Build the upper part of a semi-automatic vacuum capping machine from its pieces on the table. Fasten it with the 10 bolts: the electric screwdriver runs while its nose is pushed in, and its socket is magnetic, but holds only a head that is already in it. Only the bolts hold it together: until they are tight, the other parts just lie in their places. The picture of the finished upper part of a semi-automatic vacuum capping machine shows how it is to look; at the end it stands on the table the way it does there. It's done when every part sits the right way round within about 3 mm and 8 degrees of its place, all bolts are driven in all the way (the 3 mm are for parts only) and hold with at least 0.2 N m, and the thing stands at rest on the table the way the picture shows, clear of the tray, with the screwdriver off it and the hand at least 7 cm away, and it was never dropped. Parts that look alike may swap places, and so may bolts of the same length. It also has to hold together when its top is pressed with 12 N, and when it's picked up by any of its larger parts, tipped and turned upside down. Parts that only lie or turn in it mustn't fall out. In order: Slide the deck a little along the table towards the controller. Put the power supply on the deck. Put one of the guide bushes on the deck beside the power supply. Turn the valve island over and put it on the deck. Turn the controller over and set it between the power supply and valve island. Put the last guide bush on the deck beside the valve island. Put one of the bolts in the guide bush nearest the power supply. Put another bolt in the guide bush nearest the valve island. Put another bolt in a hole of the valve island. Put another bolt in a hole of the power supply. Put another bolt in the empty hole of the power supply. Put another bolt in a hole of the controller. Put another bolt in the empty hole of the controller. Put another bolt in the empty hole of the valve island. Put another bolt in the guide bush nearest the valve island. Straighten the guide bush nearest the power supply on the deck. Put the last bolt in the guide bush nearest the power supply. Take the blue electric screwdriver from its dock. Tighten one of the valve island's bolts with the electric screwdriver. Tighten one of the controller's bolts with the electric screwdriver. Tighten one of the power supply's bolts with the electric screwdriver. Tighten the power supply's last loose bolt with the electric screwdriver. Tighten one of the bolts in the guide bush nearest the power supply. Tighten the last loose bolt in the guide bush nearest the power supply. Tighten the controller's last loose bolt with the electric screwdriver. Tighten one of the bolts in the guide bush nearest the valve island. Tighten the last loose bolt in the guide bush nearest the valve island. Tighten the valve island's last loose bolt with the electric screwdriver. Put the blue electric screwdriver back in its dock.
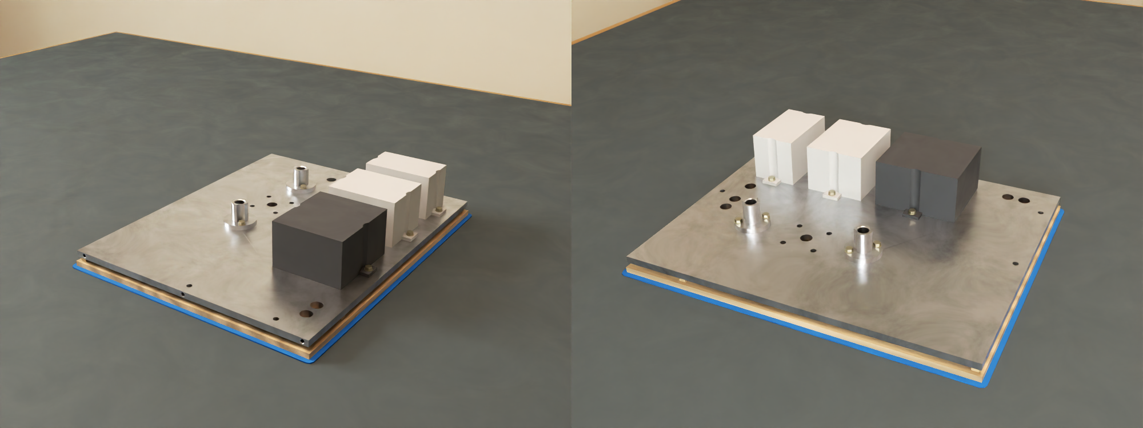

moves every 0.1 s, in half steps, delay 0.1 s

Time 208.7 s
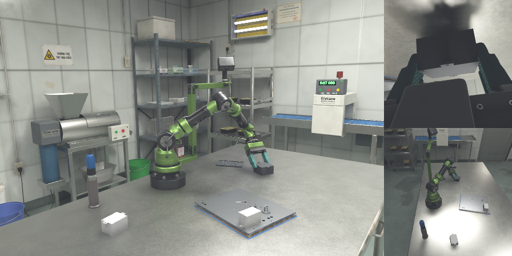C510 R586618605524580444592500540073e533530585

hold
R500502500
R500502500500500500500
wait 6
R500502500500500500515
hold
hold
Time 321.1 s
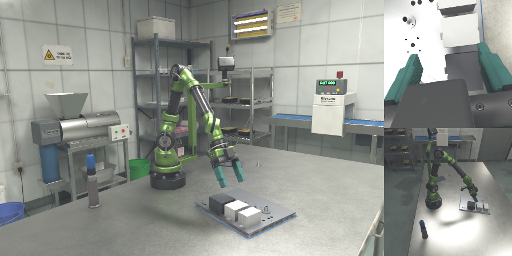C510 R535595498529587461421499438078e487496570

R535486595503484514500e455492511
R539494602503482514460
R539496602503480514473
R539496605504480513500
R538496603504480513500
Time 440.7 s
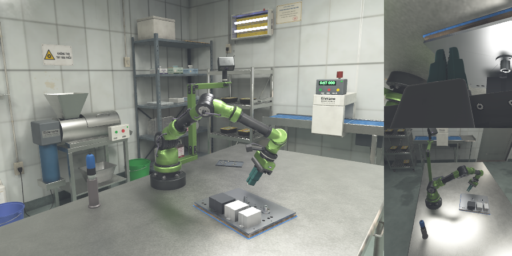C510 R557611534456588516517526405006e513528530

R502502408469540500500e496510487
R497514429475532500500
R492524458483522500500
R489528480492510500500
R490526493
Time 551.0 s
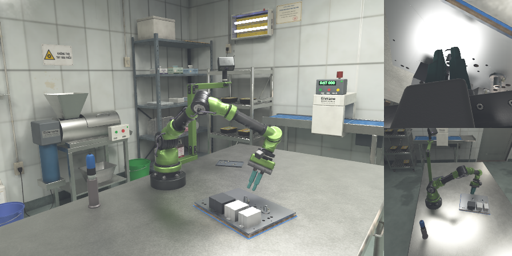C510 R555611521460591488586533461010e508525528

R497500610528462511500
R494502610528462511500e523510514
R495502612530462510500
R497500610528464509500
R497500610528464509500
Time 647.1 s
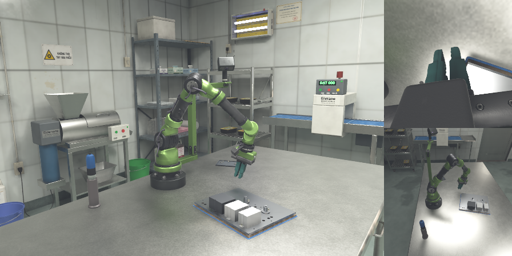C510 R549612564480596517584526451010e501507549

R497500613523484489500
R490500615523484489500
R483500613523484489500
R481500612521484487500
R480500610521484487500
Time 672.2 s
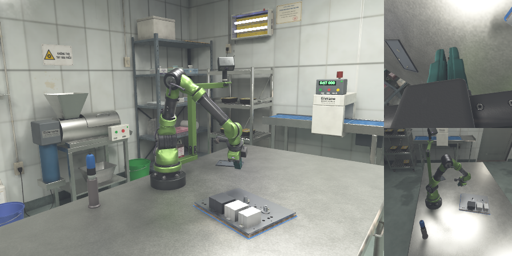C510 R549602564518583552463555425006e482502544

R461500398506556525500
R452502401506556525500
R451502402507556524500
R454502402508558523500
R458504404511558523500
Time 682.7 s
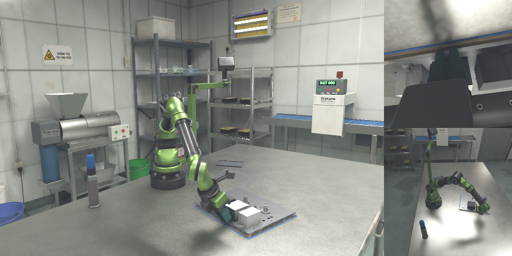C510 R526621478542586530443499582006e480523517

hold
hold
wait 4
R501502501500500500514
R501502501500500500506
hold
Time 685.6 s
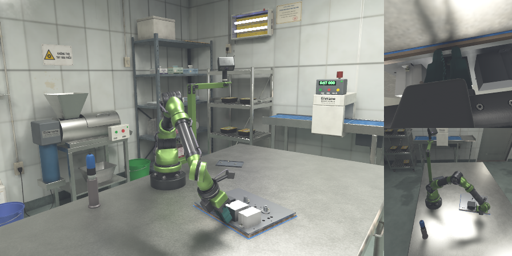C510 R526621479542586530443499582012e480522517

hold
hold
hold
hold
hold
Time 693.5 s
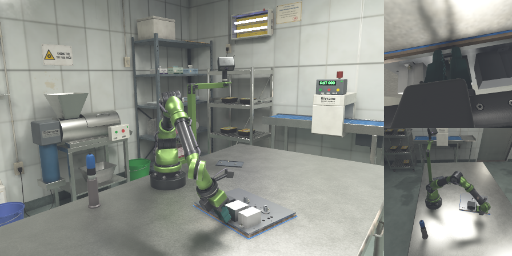C510 R525619478541586530443499582012e480522518

R493456501499496501503
R501454513497490506500
R517458534496482510500
R532462555493476513500
R545466574491468517496
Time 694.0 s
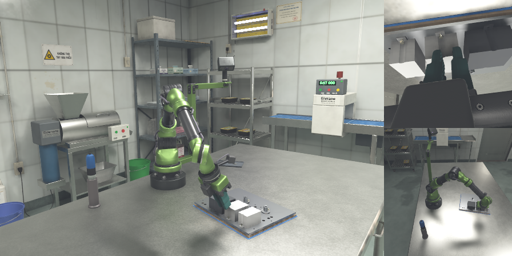C510 R526608482534589531435499576015e480516523

R549470584489464520500
R548472588486462520500
R545474591484460521505
R541476592482458521500
R538482595479456521500
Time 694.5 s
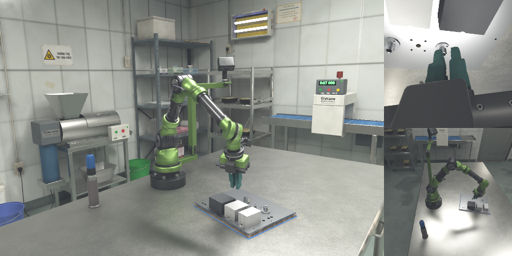C510 R539600505507596526414493550010e490507539

R537490593476452521500
R537496593474450520500
R537498593472448517500
R535498592469448514500e515492550
R535496592467448510500
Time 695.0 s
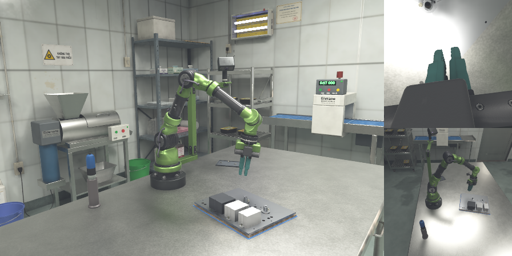C510 R549598530483599499402483510010e496502555

R537496593466446506500
R538496595467444501500
R538496595469446497500
R535496598473448493500
R535496601476448490500
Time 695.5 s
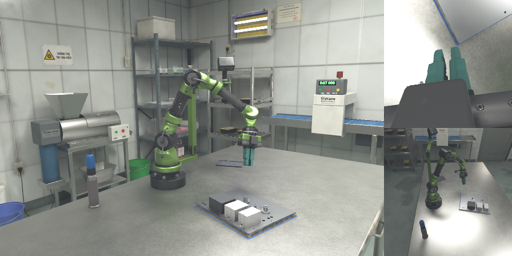C510 R559597555491592462408478468010e500501568

R534496602477448489500
R529498603480450486500
R524500606484452484500
R518500609489454483500
R511502610493454484500
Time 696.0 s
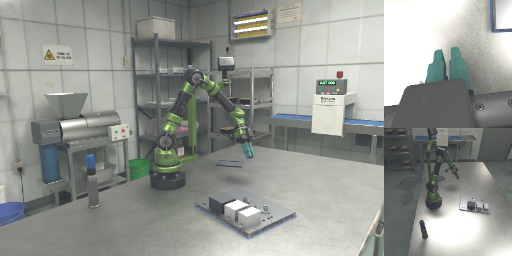C510 R567596583523583448428479434010e501501579

R505504610494456486500
R498510612496458487500
R491516613500460489500e515512527
R486522610504462490500e524516518
R481524609506464492500e532520516
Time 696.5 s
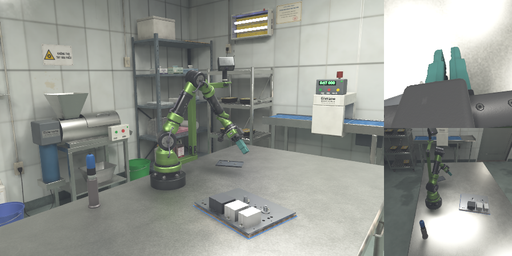C510 R567599613551576460456483412010e503503588

R474526610509464494500e540526514
R466528610511466497500e540528514
R460530605513470499500e541532516
R459532600514470500500e545538517
R462534589514474500500e544540518
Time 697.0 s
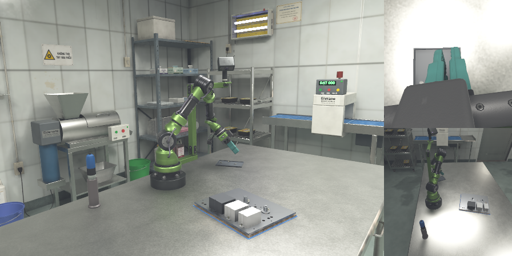C510 R559606642563576484485493401010e513510592

R469538573511480500500e542544523
R476538552508486500500e541546518
R484534530504490499500e538542510
R493526513
R499516504
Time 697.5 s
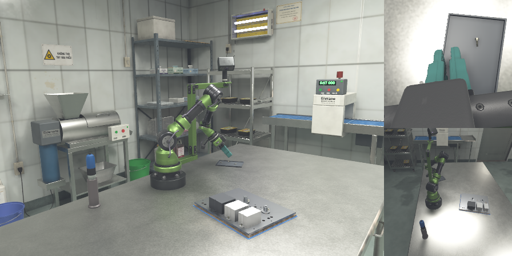C510 R552616657565576500499500400010e524521597

R500506500
R501502499501500501500
hold
hold
hold
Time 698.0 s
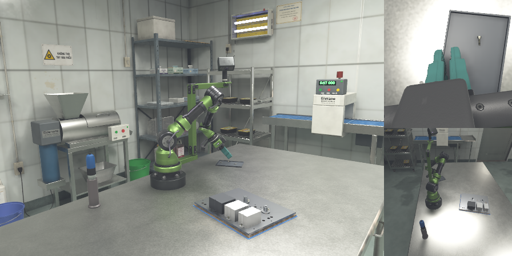C510 R552617657564577500500500400010e525523597

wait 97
R497502500500500497500
R497504500500500494500e503506506
R499508499500500489500e508516511
R500512500500498483500e511524517
R499516499500498483500
R499514499499500484500e507522524
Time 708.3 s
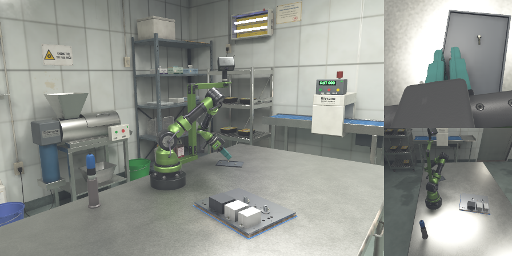C510 R552619657570571500500500400010e527526600

R499512499500500489500
R499510501e510518504
hold
Re511512494
hold
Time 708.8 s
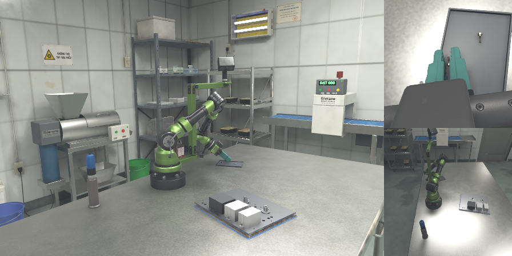C510 R552622656576566501501500400010e529530603

R500502500500500500490
hold
hold
R500500500
hold
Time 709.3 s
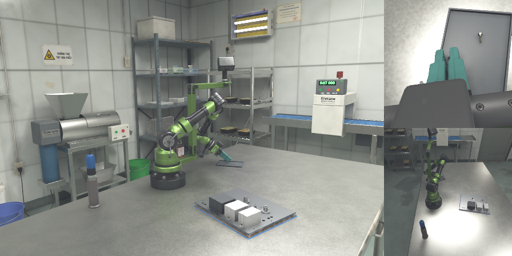C510 R552622657576565501501500400006e530531603

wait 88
R500498500
R500496500
R501488496
R503476492497502500500
R507464476494506500500
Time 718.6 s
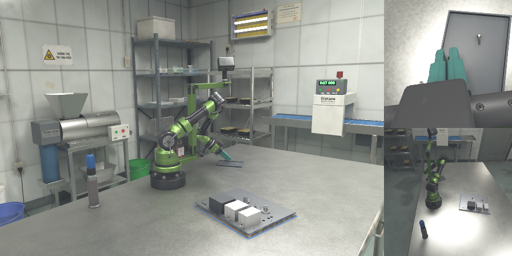C510 R552621656576565501501500400006e529530602

R514456458493510499500
R521452436489512497500
R527450419483516497500
R529450407482518496500
R529450401482520496500e470458450
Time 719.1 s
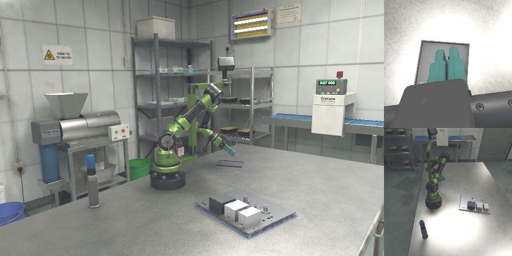C510 R557608641576564486490490401006e524520593

R524450397480522497500
R519450397482526499500
R510452394483528500500
R505454391482528501500
R499458388483530503500
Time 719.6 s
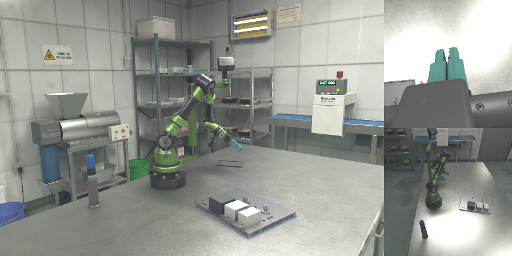C510 R561595613571558460469474408006e514509580

R493464388486534506500e456474465
R488474388489538511500
R482484388491540517500
R472490390496542518500
R464494392499544521500
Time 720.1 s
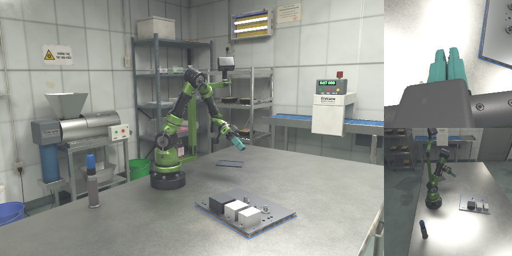C510 R558587583547559434445461426006e502502572

R456498399501546521500e475492474
R451500405504548521500
R446500412508548520500
R442498422513546518500
R439498431516546516500
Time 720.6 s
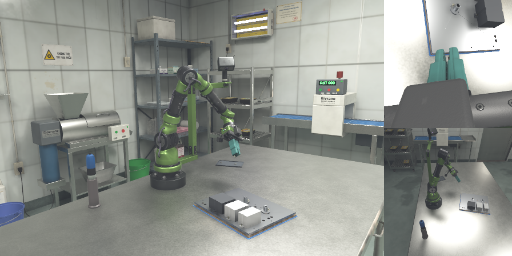C510 R545587557504568426427452452006e494499566

R441500438518548516500
R441502446523548511500e475496483
R442504456525548509500
R448504465528548503500
R455506469531548500500
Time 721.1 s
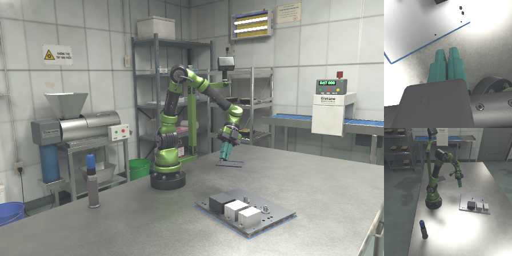C510 R529587543468580449416451476006e485497562

R462508473533548496500
R470508476533548490500
R479508473531548486500
R486508472533548482500
R492510466531548477500
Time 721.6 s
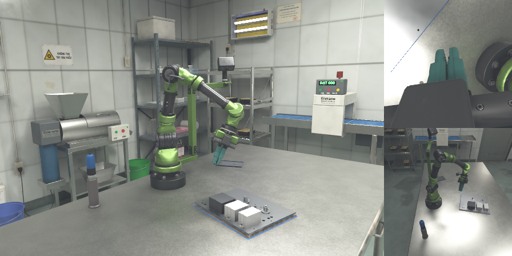C510 R521589535462592491408462503006e479496560

R497510460530548473500
R500516452527548470500
R502522445526548469500
R499530436526548469500
R495536432523548472500
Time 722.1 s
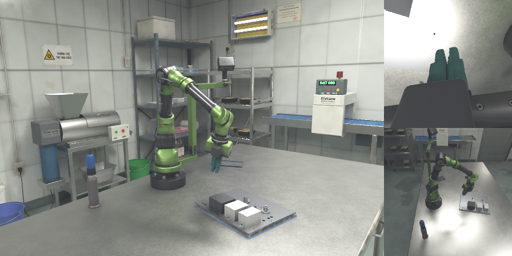C510 R520593525488596525408480533006e474498551

R486538424517546475500e482526445
R478538418511546477500e489524455
R471540414504544482500e489522460
R466542415499542484500e489522463
R472542429497534486500e492522466
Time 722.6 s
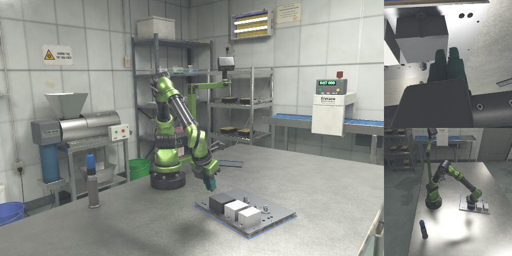C510 R514604501526590535429494570006e469505536

R482542448500528489500e500522469
R496542470500518494500
R506542492500510497500
R510536504499504499500
R510528507
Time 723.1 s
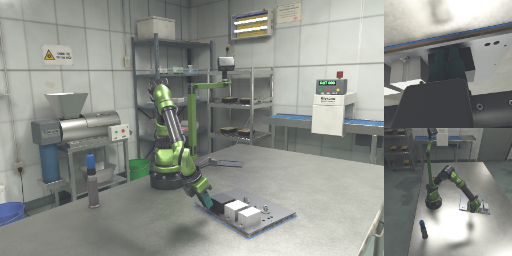C510 R512615492539588529443498582006e468511528

R508516506
R506508503
hold
R500500500
hold
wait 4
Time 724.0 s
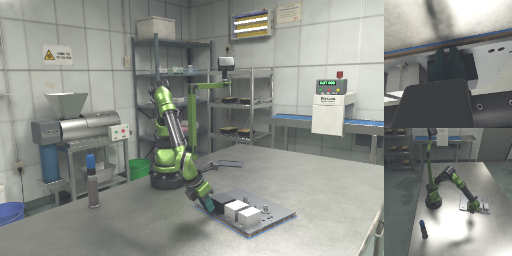C510 R513618493539588528443499582006e469512526

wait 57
R501500501
R503500503
R507502504
R508504506
R506504506
R504504504
R501504501
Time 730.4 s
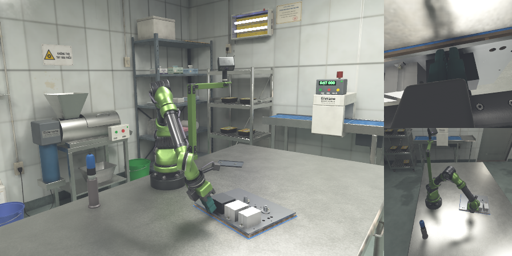C510 R514619494539588528443499582006e469512526

hold
R501502499
hold
R500502500
R499500501
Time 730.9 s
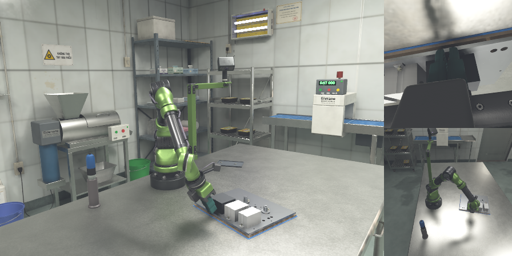C510 R515620494539588528443499582006e470513526

hold
R499502499
R500504500
R500506500
hold
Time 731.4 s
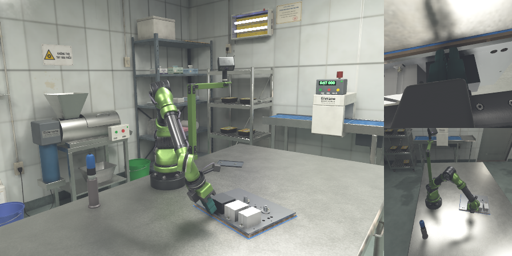C510 R515620494539588528443499582006e469513526

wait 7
R500500500500500500514
R500500500500500500506
hold
hold
hold
hold
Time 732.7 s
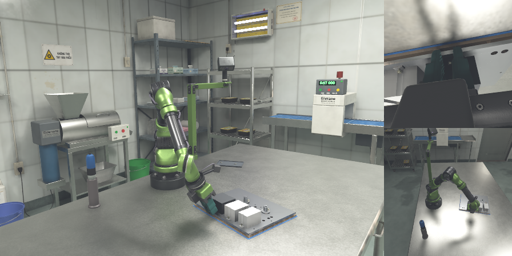C510 R515621494539588528443499582012e470513525

hold
hold
hold
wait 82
R499500499
R496498496
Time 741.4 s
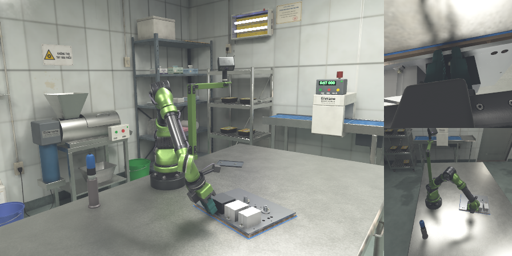C510 R515621494539588528443499582012e470513525

R494494494497500500500
R494488494
R493478493
R492466491500498500500
R494458494500492500504
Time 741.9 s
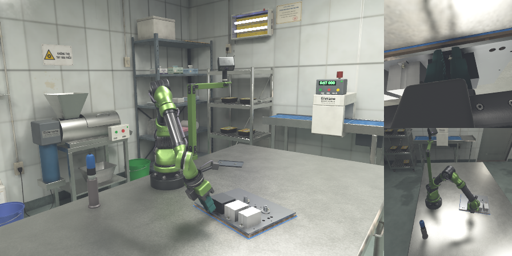C510 R513617492539588527443500582012e469512527

R504454501496484499500
R520458511493472496500
R537464520489456491500
R551470528487446490500
R559472534486440489500
